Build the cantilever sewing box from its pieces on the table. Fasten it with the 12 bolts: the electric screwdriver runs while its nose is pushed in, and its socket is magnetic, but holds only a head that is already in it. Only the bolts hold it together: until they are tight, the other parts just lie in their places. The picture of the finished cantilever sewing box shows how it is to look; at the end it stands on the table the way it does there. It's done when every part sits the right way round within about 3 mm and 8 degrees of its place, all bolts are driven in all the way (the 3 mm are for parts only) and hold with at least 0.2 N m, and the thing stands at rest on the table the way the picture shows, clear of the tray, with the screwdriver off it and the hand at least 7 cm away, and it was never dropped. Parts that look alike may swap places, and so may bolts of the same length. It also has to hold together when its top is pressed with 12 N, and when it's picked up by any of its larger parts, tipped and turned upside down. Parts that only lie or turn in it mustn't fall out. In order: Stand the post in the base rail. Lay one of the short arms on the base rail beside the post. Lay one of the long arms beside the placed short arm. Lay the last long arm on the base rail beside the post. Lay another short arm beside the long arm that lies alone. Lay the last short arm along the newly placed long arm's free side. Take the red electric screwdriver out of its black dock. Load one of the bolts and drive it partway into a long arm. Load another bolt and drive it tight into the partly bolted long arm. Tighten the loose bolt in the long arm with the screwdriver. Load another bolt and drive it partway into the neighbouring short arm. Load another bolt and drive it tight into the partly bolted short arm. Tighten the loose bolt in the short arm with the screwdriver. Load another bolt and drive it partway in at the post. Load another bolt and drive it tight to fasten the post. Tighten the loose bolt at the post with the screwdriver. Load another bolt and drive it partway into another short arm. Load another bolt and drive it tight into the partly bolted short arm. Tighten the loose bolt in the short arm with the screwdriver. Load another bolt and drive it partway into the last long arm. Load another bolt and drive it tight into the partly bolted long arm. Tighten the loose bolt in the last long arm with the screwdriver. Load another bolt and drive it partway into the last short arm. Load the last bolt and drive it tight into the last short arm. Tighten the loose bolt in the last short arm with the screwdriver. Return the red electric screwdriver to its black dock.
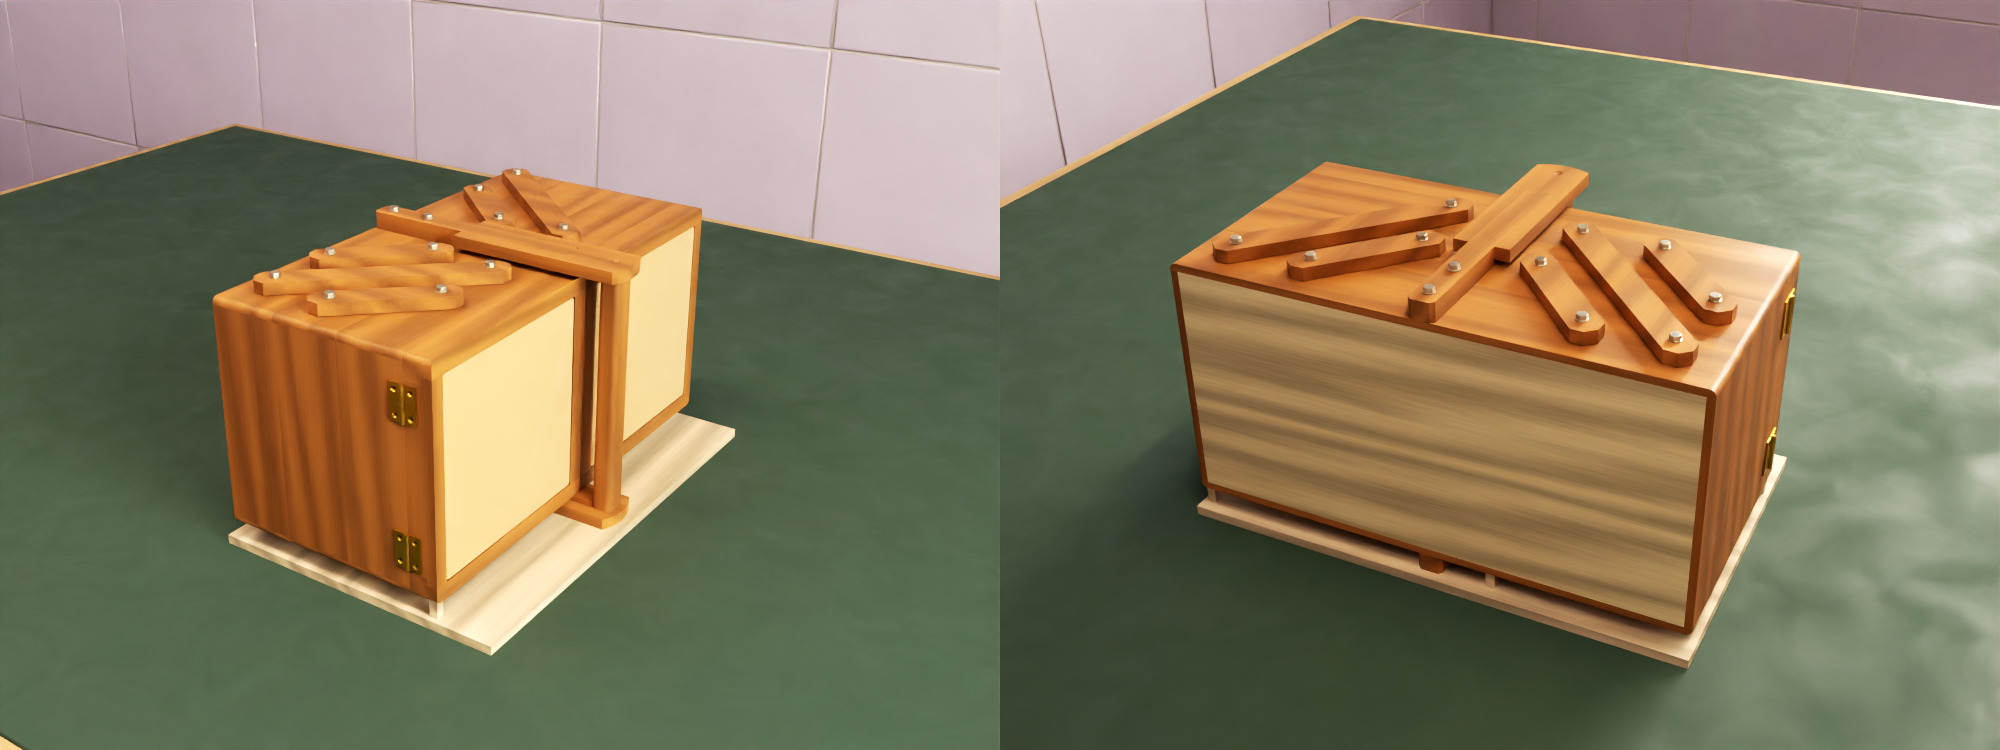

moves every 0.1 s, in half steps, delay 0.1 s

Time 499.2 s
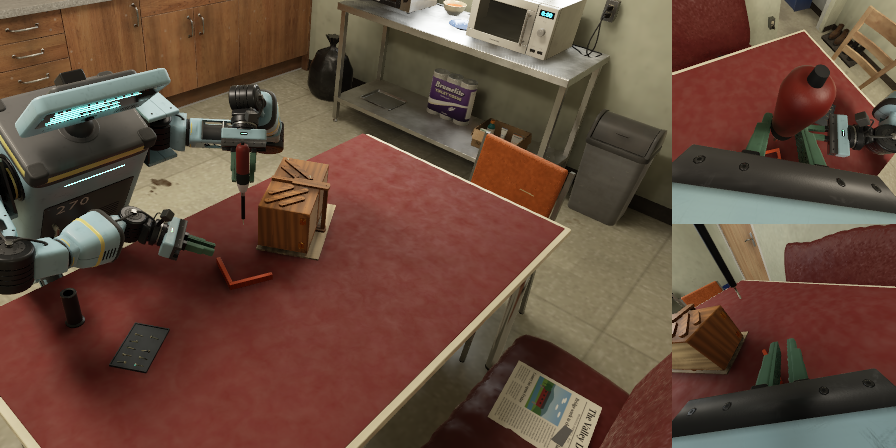C536 R439749549591540506505505400011e347712485 L459699564505570429400500493033e467716655

R435548424504506551500 L518476594
R436548420504506551500 L520484595
R439550419504506553500 L520492595
R442550421504508553500 L519498593
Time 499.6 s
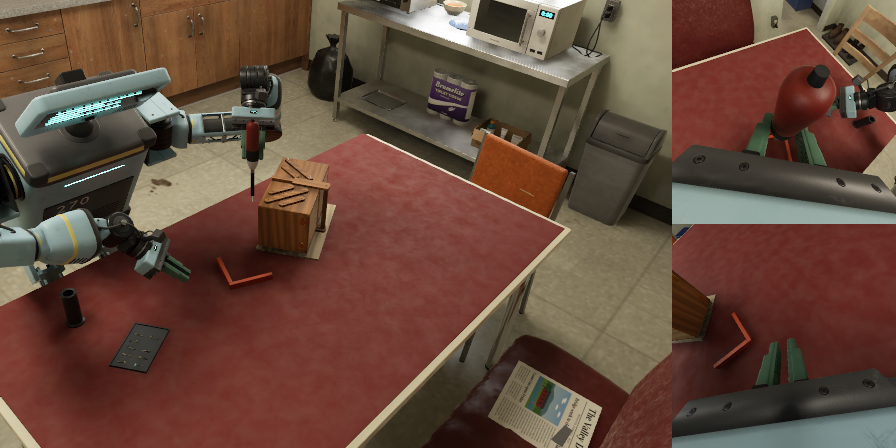C536 R424760532571571504497509400011e334698479 L463695585505570429400500493033e463715672

R445550419502510552500 L520500595e445484605
R443550419502510552500 L519500597
R445550426501508549500 L516498594
R448552433501508548500 L514496589e397434602
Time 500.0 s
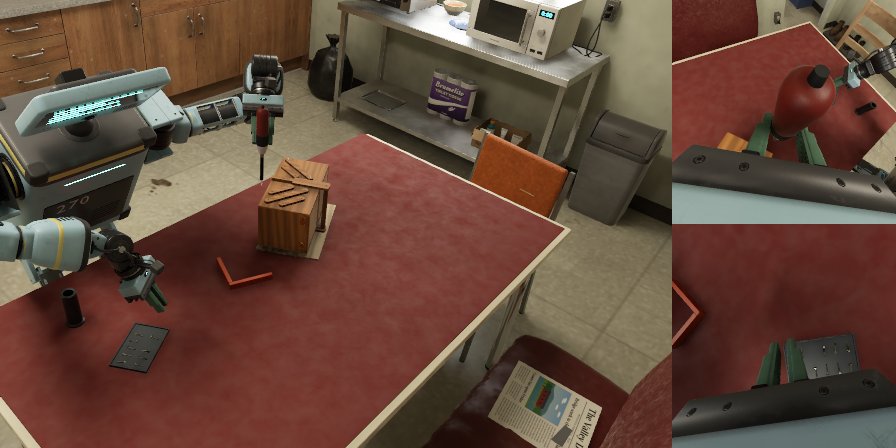C536 R412771515539592502487508401011e329689479 L467695606505570429400500493033e451711695

R454556440499510547500e524518505 L515498591e401444582
R463562450498508546500 L519504597
R477558466497506537500 L523510603
R486552486499504521500 L522518600
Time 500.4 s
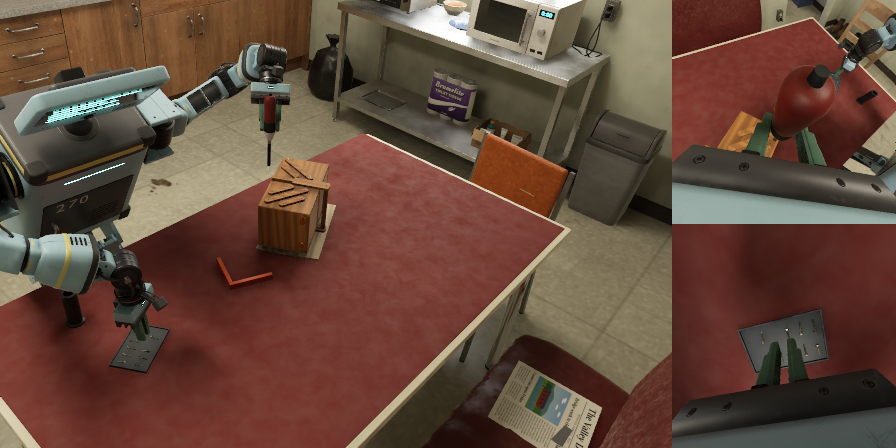C536 R403784502506600500480501402011e333693479 L471696626505570429400500493033e429699714

R495530496 L521516598
R498514499499500502500 L518520599
L518526601
L519532597
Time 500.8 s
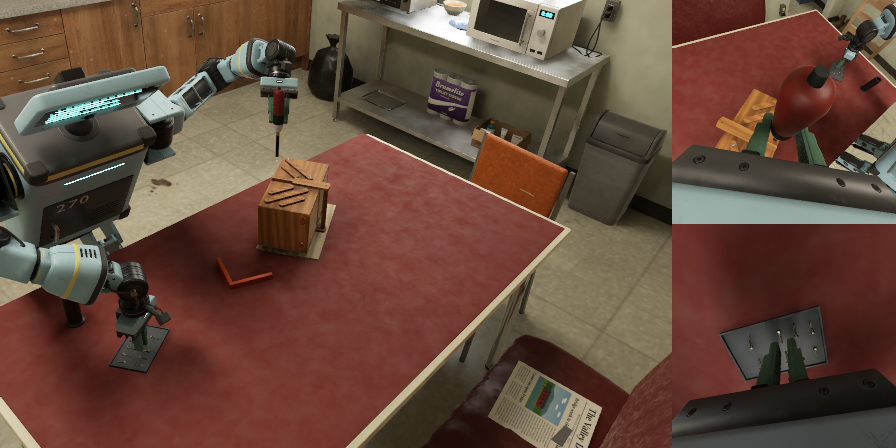C536 R402789501499600500479500402011e337699480 L475700648505570429400500493033e415698721

L516540583
L513548563
L508548541
L504540519
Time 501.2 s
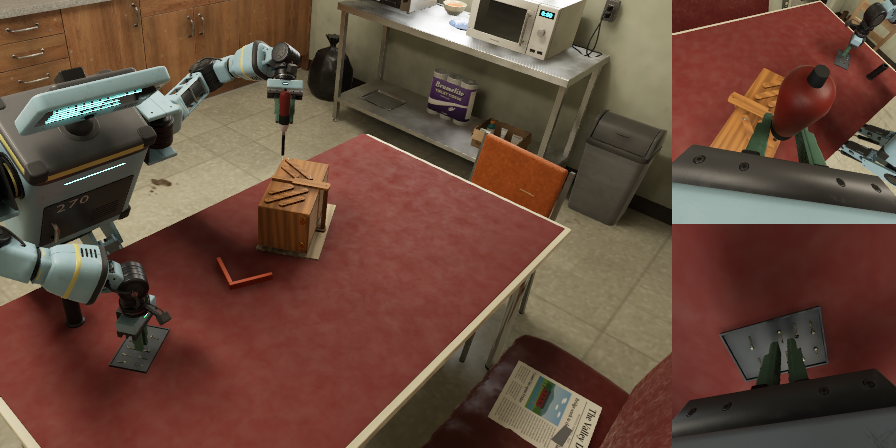C536 R402789501499600500479500402011e337699480 L478710665505570429400499493033e408700724

L500524504
L498510499
R500500500
L500498500
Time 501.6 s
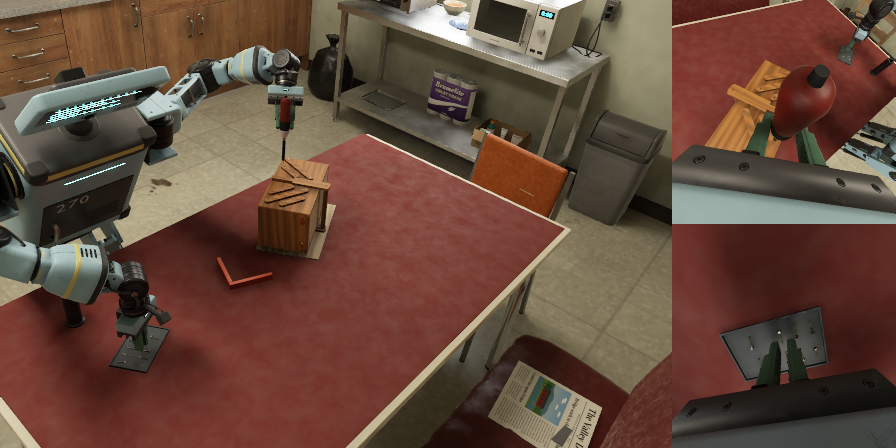C536 R402789501500600500479500402011e337698480 L478714666504570429400499493033e406702725

hold
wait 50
R502502501 L502500501
R504506501 L506502500
R503506503500498500500 L506502500
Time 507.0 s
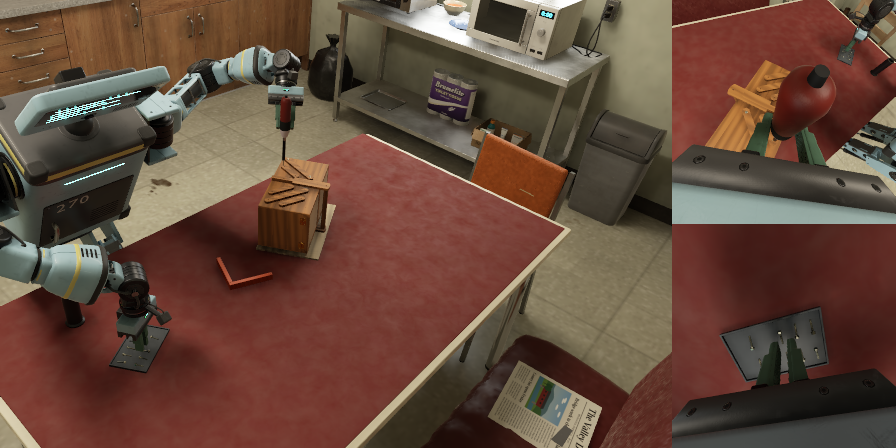C536 R402789502499600500479500402011e337699480 L479715666505570429400499493033e406702725

R501506503 L504502501
R502506501499498497500 L501502503
R502506501e505498504 L501502503
R502506501500498500500 L499502502e500504500
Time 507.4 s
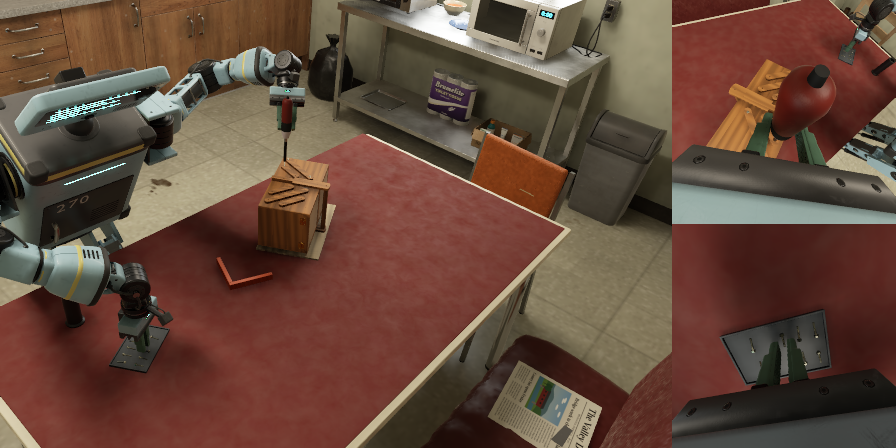C536 R403791502500600499480499402011e338700481 L480716666504570429400499493033e407702725

R502506501e506500502 L500504500
L501502498
R503494499 L500496500
R500504500 L499500502
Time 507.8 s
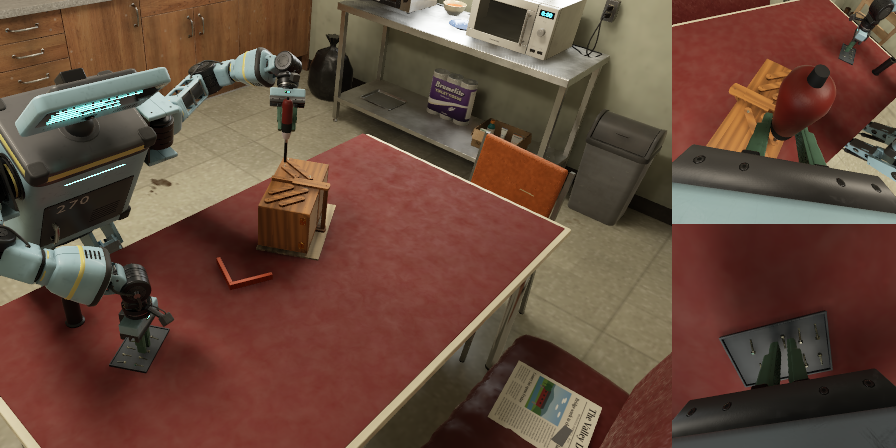C536 R403792502500600499481499402011e339699481 L480716666504570429400499493033e407703725

R500506500
L499498504
R499502502 L497498503
R499502502 L496498499
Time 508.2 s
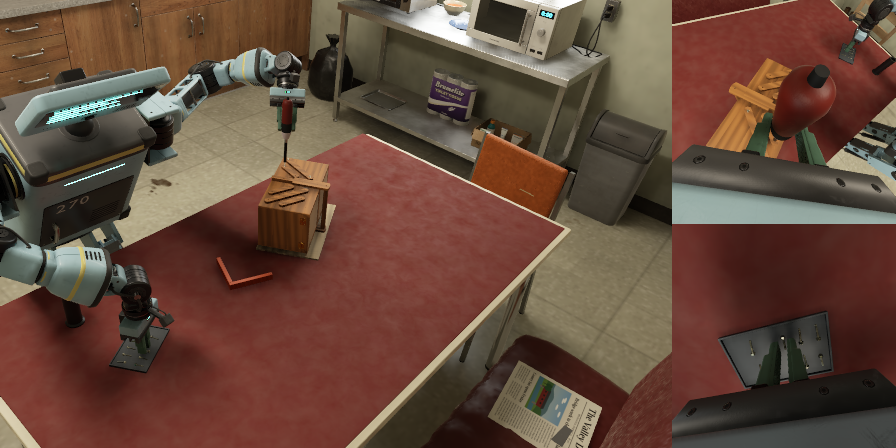C536 R403792502500600499481499402011e339700481 L480716667505570429400499493033e407703725

R500504500 L497498497
L500498496
R498502499 L501498496
R498502499 L503498499
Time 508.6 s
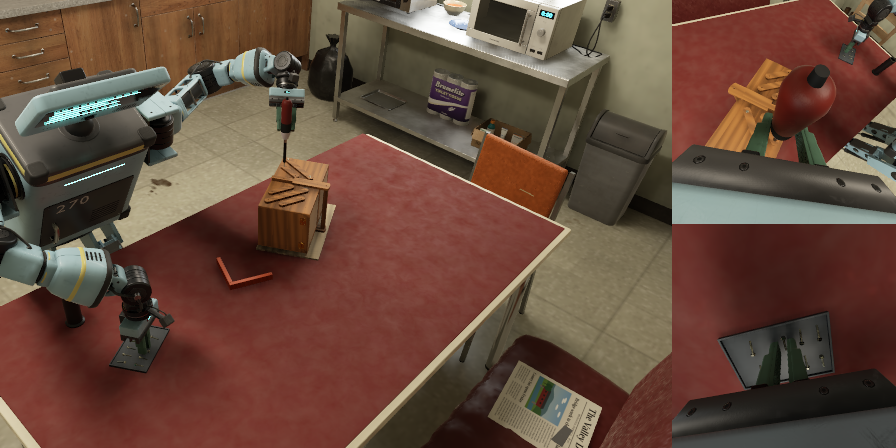C536 R403793502500600499481499402011e339700481 L479716666504571429400499493033e407703725

R501504498 L502500501
R501504498 L501500503
R500504500 L499500502
L499500502
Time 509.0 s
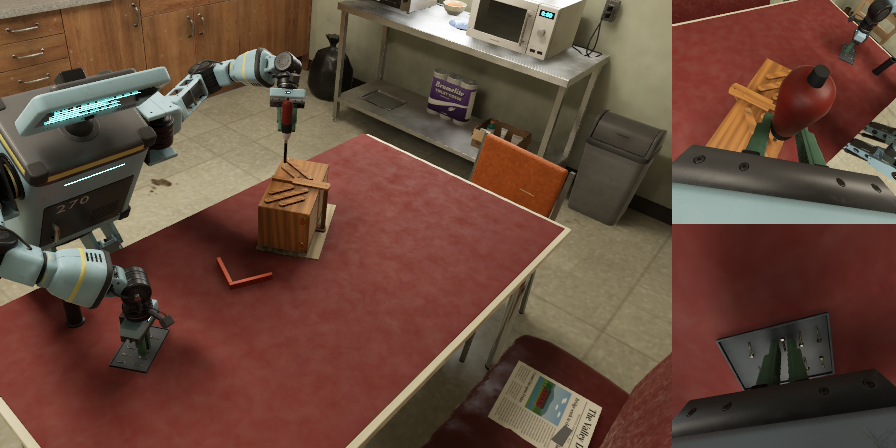C536 R403794502500600499481499402011e339701481 L480717666504570429400499493033e407703725

R498502499 L499500502
L499500502
hold
hold
hold
